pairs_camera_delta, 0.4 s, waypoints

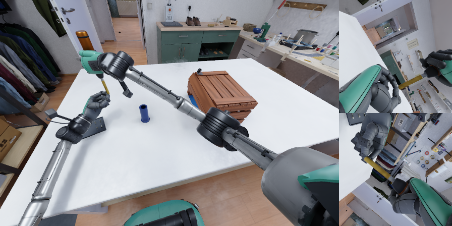R -282 -214 463, -24 -63 74, -96 26 -9, 0, tips 35 63 103, 20 37 68, 6 36 68, -9 32 64, -22 31 61. L -270 -84 518, 86 -49 16, 48 64 -60, 0, tips 18 -39 106, 19 -51 108, 6 -45 63, -10 -43 56, -22 -42 51. Base. Head -14 37. Camera 1243, 4 -67 -74

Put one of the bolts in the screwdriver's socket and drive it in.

R: position x=+0 y=+1 z=-1 rotation rx=-0.4 ry=+0.0 rz=+0.1 thumb thumb_x=-1 thumb_y=+1 thumb_z=-1 index index_x=+0 index_y=+8 index_z=-13 middle middle_x=+0 middle_y=+10 middle_z=-9 ring ring_x=-1 ring_y=+11 ring_z=-12 little little_x=+0 little_y=+11 little_z=-14 | L: position x=-1 y=+0 z=-2 thumb thumb_x=+1 thumb_y=-5 thumb_z=-2 index index_x=+1 index_y=+5 index_z=-3 middle middle_x=+0 middle_y=+0 middle_z=+0 ring ring_x=+0 ring_y=+0 ring_z=+0 little little_x=+0 little_y=+0 little_z=+0 | base forward=+0 left=+0 turn_left=+0.0
